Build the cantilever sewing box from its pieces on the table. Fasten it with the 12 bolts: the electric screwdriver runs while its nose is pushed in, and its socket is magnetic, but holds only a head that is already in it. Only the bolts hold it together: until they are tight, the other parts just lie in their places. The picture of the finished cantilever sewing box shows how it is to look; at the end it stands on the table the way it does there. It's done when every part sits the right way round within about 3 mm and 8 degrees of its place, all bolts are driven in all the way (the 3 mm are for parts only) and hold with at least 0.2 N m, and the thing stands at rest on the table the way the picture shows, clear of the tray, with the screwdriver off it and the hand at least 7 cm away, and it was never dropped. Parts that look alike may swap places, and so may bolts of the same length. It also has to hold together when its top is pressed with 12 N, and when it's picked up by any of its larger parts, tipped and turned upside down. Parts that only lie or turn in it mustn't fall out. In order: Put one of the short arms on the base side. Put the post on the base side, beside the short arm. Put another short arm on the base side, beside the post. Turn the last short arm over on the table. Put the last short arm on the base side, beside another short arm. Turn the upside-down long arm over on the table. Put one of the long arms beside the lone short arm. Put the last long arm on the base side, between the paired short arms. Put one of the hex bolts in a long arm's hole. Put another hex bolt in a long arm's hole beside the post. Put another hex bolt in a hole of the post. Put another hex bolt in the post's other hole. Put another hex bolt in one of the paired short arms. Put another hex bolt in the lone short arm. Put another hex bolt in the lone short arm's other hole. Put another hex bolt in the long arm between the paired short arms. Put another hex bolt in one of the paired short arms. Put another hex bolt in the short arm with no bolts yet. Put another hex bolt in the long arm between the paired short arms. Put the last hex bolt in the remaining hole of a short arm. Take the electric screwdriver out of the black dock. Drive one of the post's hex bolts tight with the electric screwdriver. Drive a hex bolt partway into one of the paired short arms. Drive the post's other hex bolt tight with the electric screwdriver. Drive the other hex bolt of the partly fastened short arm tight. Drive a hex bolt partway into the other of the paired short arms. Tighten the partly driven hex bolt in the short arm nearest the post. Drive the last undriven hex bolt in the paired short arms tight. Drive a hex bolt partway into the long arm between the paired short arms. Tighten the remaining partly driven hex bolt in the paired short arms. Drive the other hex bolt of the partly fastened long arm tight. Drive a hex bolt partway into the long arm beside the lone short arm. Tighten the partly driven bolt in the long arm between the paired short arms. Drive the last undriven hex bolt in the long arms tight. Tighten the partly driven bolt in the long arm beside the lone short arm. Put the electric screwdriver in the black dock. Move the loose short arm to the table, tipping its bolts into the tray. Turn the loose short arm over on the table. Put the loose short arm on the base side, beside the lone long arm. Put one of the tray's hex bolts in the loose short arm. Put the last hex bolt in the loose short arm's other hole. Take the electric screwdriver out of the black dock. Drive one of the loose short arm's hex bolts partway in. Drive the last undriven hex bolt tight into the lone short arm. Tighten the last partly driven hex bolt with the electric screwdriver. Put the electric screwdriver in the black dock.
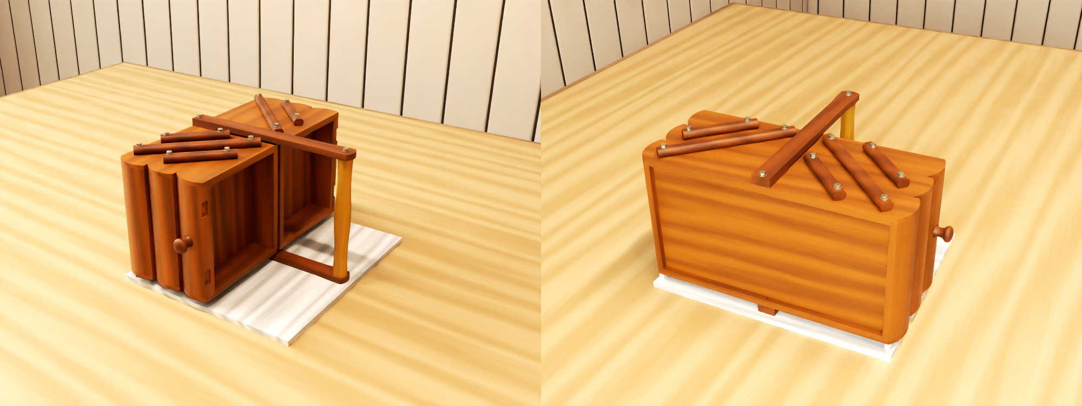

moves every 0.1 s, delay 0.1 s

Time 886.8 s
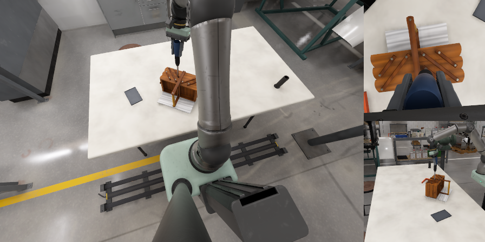C566 R492615404488596477410500545034e515534332

R494493499499518499500
R492493497499519499500
R490493496499520500500
R489494496500521500500
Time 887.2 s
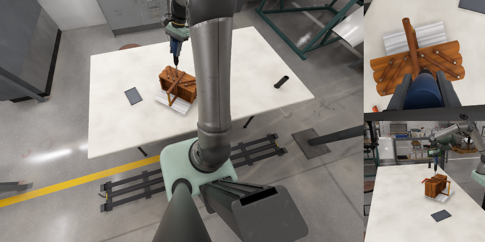C566 R489614403482596481427500568034e514532329

R489495496500521500500
R489495495499521499500
R490496496498520500500
R492497496499518500500
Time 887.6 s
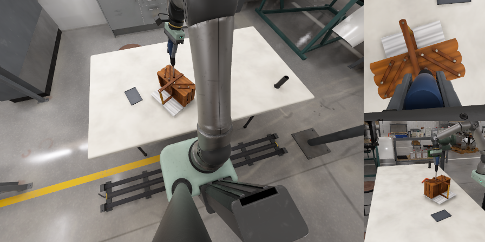C566 R484614402477597488453500588034e513529324

R494497497499515500500
R496496498499513499500
R497496499499511500500
R498497499500509500500
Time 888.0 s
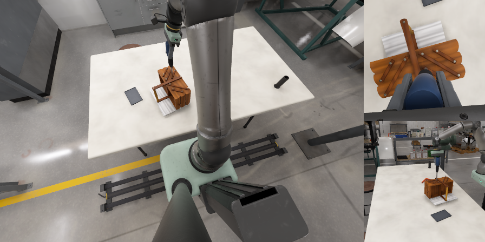C566 R481614401475597493472500596034e512527321

R498497499500507501500
R500497499498505500500
R500496500498504500500
R501496500499504500500
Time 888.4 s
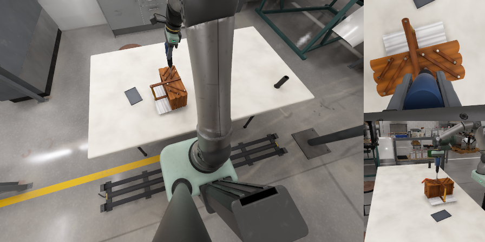C566 R481615401474597494481501598034e512527321

R500496499500503500500
R501496499499502500500
R500496499499502500500
hold
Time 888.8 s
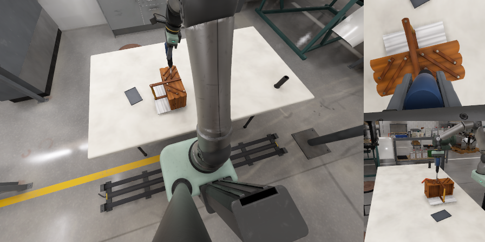C566 R480615401474597496485500599034e511526320

R500496499500501500500
R501497499
hold
hold
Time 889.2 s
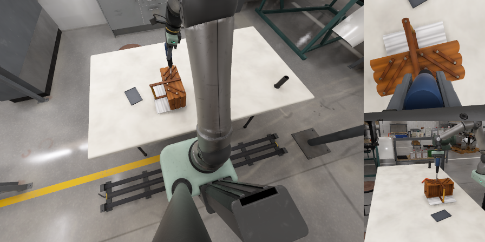C566 R480615401475597497486500599034e511526320

hold
R500496499
hold
hold
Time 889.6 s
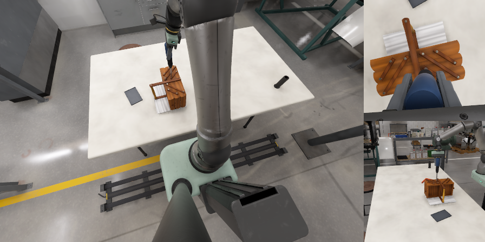C566 R480615401475597497486499599034e511526320

hold
hold
hold
hold
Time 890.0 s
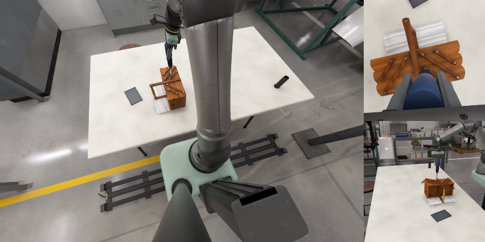C566 R480615401475597497486500599034e511526320

hold
hold
hold
hold
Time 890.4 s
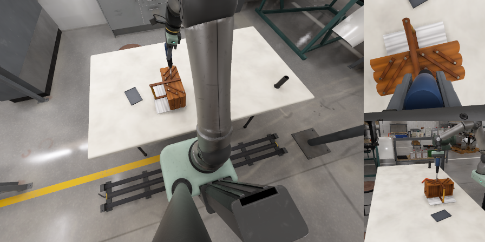C566 R480615401475597497486500599034e511526320

hold
hold
hold
hold
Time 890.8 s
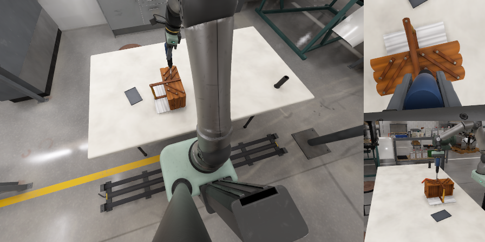C566 R480615401475597497486499599034e511526320

hold
hold
hold
hold
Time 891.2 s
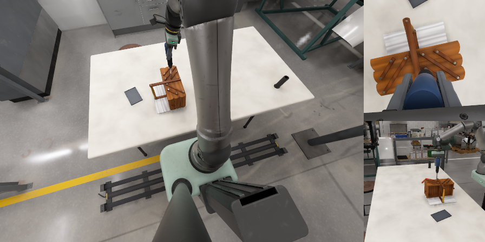C566 R480615401475597497486500599034e511526320

hold
hold
hold
hold
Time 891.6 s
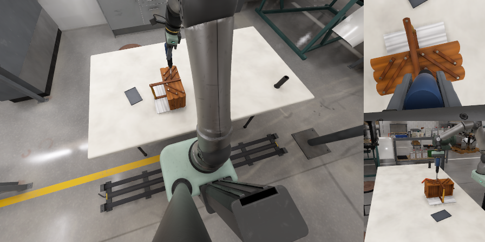C566 R480615401475597497486500599034e511526320

hold
hold
hold
hold
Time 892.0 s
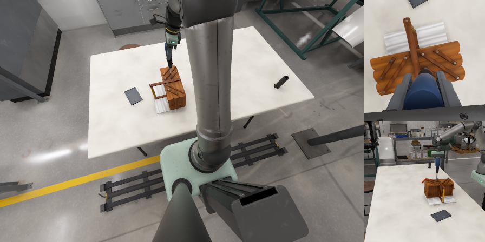C566 R480615401475597497486500599034e511526320

hold
hold
hold
hold
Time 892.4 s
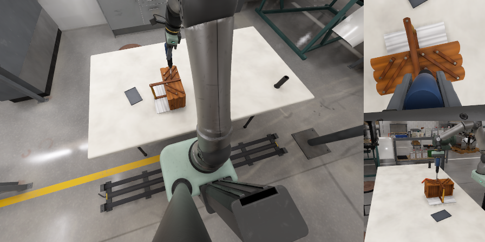C566 R480615401475597497486500599034e511526320

hold
hold
hold
hold
